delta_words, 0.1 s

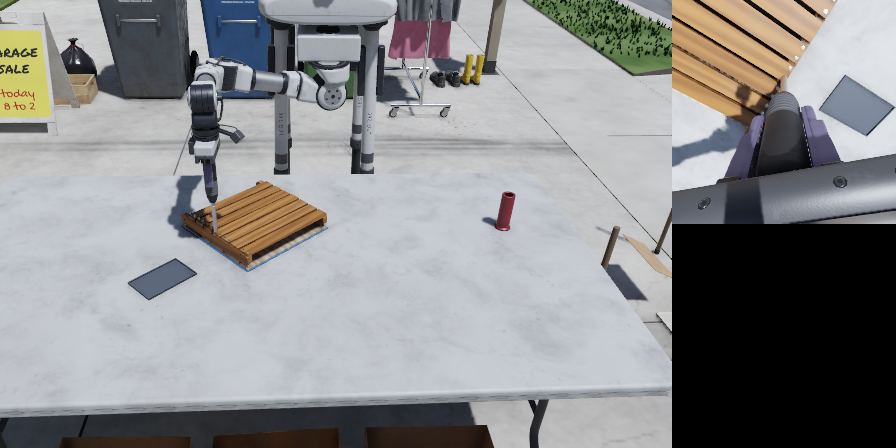R -312 747 1356, -1 100 0, 2 0 -100, 34. Base. Camera 1727, 1 54 84, 100 -2 0

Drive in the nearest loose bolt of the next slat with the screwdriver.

R left 2 up 9 away 2 tipaway 0 close 13 B500500500
